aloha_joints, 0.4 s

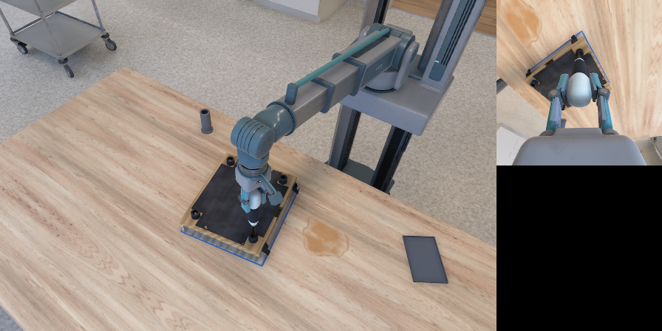R joints 2 101 137 137 0 -101 107, 771 -28 251, 0 0 -100, 94 -33 0, 36. Torso joints 605. Base. Camera 1216 299 1032, -52 -40 -76, -59 80 -2
[0.040, 1.767, 0.137, 0.137, 0.006, -1.760, 1.870, 0.37, 0.605, 0.000, 0.000, 0.000]

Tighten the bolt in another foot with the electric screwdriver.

[0.042, 1.767, 0.139, 0.139, 0.009, -1.768, 1.869, 0.00, 0.605, 0.000, 0.000, 0.000]
